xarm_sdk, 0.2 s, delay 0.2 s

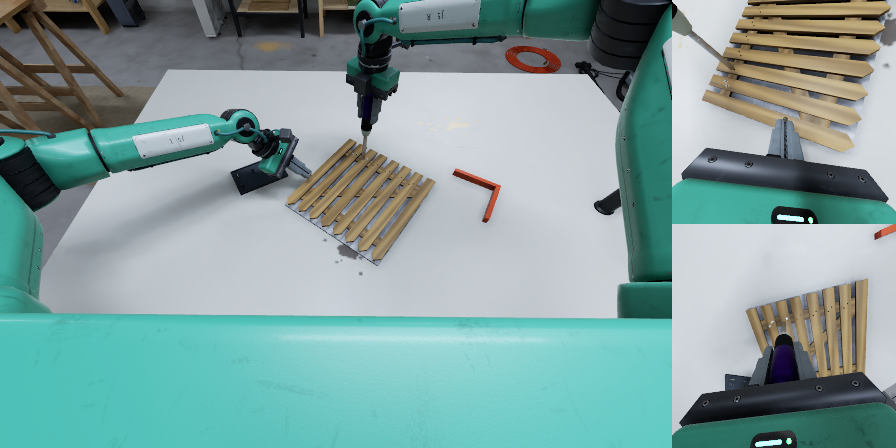R 703 -74 176, 0 -1 -100, -64 -77 1, 29. L 622 90 53, 5 -63 -78, -84 39 -37, 2. Base. Camera 125 2 603, 52 0 -86, 1 -100 0
right.set_servo_cartesian([703.3, -73.5, 176.5, 179.5, -0.2, -39.9])
right.set_gripper_position(226)
left.set_servo_cartesian([622.1, 89.5, 52.6, -154.5, -30.7, -128.3])
left.set_gripper_position(13)
base.move(0.0, 0.0, 0.0)

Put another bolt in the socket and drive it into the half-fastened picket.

right.set_servo_cartesian([703.3, -73.7, 176.8, 179.6, -0.2, -39.9])
right.set_gripper_position(0)
left.set_servo_cartesian([608.5, 13.6, 55.3, -171.2, -44.3, -97.4])
left.set_gripper_position(0)
